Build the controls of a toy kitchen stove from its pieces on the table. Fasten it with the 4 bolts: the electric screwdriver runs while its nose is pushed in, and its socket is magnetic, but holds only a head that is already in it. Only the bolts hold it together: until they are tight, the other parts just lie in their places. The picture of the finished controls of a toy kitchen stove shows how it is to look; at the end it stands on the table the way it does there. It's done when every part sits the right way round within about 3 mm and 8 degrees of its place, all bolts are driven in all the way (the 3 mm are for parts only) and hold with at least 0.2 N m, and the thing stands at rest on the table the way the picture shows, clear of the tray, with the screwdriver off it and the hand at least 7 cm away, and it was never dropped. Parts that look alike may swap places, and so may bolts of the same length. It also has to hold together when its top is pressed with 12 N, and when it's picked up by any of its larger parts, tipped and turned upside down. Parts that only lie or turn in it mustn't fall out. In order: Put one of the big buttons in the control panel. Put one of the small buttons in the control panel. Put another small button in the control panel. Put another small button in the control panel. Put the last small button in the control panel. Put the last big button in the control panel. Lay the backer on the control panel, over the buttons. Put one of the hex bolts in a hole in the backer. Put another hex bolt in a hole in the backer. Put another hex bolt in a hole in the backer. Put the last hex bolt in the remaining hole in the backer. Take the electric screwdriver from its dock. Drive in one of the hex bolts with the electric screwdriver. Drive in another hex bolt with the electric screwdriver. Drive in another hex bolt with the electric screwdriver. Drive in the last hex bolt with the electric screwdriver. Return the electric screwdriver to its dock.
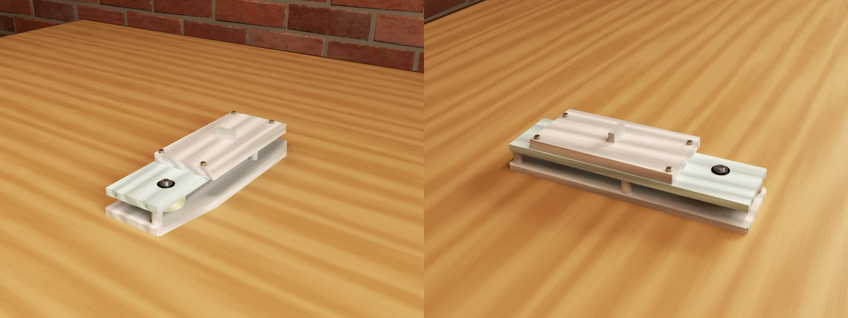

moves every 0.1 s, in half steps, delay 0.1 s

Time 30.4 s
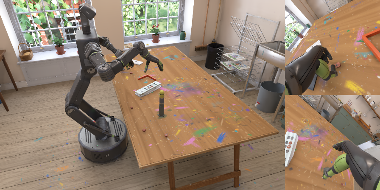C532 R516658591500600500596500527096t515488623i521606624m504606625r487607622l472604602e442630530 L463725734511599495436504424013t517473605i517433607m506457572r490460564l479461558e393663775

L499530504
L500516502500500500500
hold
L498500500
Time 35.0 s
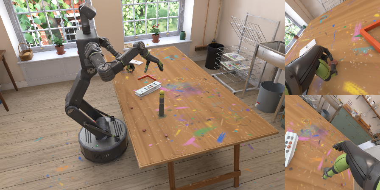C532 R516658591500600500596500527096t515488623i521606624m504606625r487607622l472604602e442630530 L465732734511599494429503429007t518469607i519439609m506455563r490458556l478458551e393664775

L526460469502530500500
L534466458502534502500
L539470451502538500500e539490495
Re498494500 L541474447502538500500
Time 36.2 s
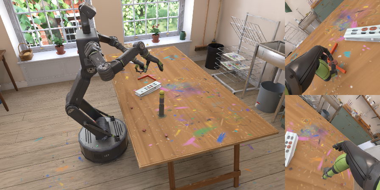C532 R516658591500600500596500527096t515488623i521606624m504606625r487607622l472604602e441629530 L491718700503600493400503501007t519469607i519439609m506455563r490457556l478458551e418659766

L549490438500536500500
L549490438502536498500
L547496438502536498500
L546496440502536498500
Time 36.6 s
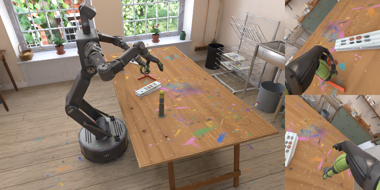C532 R516658591500600500596500527096t515488623i521606624m504606625r487607622l472604602e441629530 L502717686502600494404503529007t519469607i519439609m506455563r490457556l478458551e430656758

L546498441502538498500
L544500443500538498500i501513493
L541506447500536498500
L539508451500536498500
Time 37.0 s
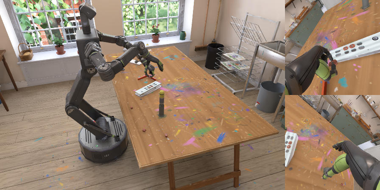C532 R516658591500600500596500527096t515488623i521606624m504606625r487607622l472604602e441629530 L513717673501600495416503554007t519469607i518439609m506455563r490457556l478458551e441652746

L532512460501532496500t500489494
L524514471501526496500
L513520481500518498500
L508524487500512498500
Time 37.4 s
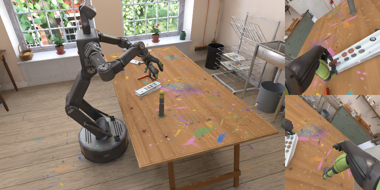C532 R516658591500600500596500527096t515488623i521606624m504606625r487607622l472604602e441629530 L520721665501600496430504571007t519469607i518440609m506455563r490457556l478458551e447652734

L503524494500506498500
L500520498t499489494
L498512500
hold
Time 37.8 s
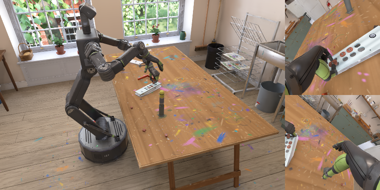C532 R516658591500600500596500527096t515488623i521606624m504606625r487607622l472604602e442629530 L521726664501600496432504574007t518469607i518440609m506455563r490457556l478458551e448656729

hold
hold
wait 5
L498498502499504504500
L499502504499510510500
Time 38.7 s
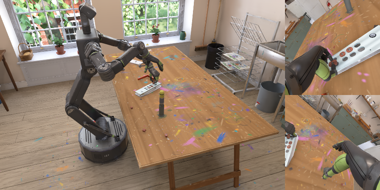C532 R516658591500600500596500527096t515488623i521606624m504606625r487607622l472604602e442629530 L521726664501600496432504574007t518469607i518440609m506455563r490457556l478458551e448656729

L498504502497512510500
L498504500497506506500
L496502499498502502500
L496500499498500502500
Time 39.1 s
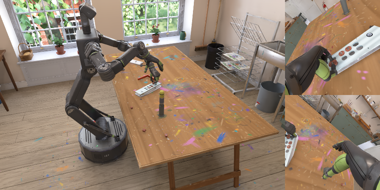C532 R516658591500600500596500527096t515488623i521606624m504606625r487607622l472604602e442629530 L521728664495600495437501578007t518469607i518440609m506455563r490457556l478458551e448658725

L496498499496500503500
L496498499495500505500
L496498501495500505500t499489494
L498500502493500505500
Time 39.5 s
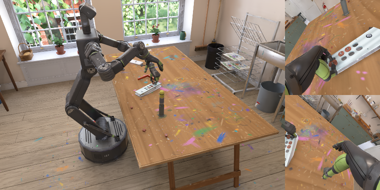C532 R516658591500600500596500527096t515488623i521606624m504606625r487607622l472604602e442629530 L520728664492599492437501578007t518469607i518440609m506455563r490457556l478458551e448658723

L498500502493500505500
L497500504495500505500
L498498502496500503500
L498498502
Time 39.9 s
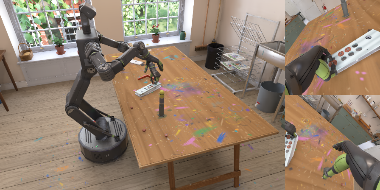C532 R516658591500600500596500527096t515488623i521606624m504606625r487607622l472604602e442629530 L520728664488599488437502578007t518469607i518440609m506455563r490457556l478458551e448659721

hold
hold
hold
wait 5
L498500502
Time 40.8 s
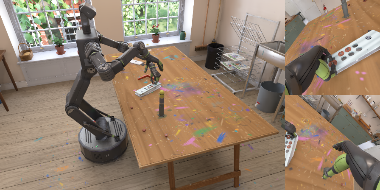C532 R516658591500600500596500527096t515488623i521606624m504606625r487607622l472604602e442629530 L520729664488598487437502578007t518469607i518440609m506455563r490457556l478458551e448660721

L498506502
L498508502
L498506502t499491495i502511494
Lt500496498i501505498
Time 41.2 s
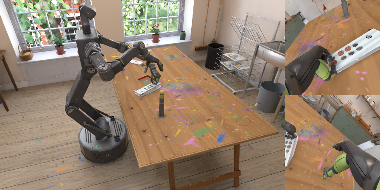C532 R516658591500600500596500527096t515488623i521606624m504606625r487607622l472604602e442629530 L520730664488598487437502578007t518469607i518440609m506455563r490457556l478458551e448660720

Lt500501500i500499500
Lt500503500i500497500
Lt499505500i499495500
Lt500503500i499494500m500501503r500501502l500501501
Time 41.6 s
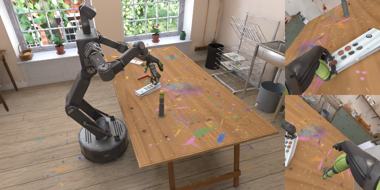C532 R516658591500600500596500527096t515488623i521606624m504606625r487607622l472604602e442629530 L521730664488598487437502578009t518471607i518438609m506455563r490457556l478458551e448661719

Lm500501506r500502504l501503503
Lt500500499i500499499m500500507r500501503l501502505
Lm500500506r500501506
L496496501m500500505l500500502
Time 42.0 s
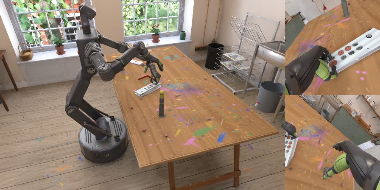C532 R516658591500600500596500527096t515488623i521606624m504606625r487607622l472604602e442629530 L520730664488598487437502578013t517473607i517433608m506456569r490459560l479461555e448661719

L496492501m500500504r500501505l500500502
Lr500500502
Lr500500502l500500502
Ll500500502
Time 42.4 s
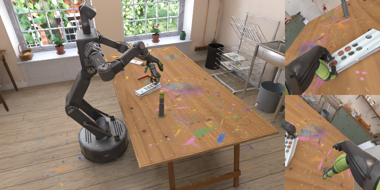C532 R516658591500600500596500527096t515488623i521606624m504606625r487607622l472604602e442629530 L520730664488598487437502578013t517473606i517434608m506456574r490460565l478461558e448660720

hold
Ll500500502
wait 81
L498496500
L498492500
L496488501
L496482503
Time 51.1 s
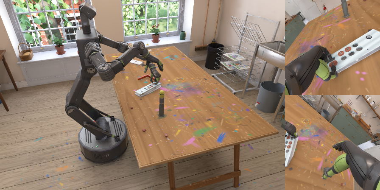C532 R516658591500600500596500527096t515488623i521606624m504606625r487607622l472604602e442629530 L520729664488598487437503578013t517473606i517434608m506456574r490460566l478461560e448660720

L496476501t500503500i500496500e507486511
L496468501500500502500t499505501i499494500
L492462501t499505500
L476458499500498502500
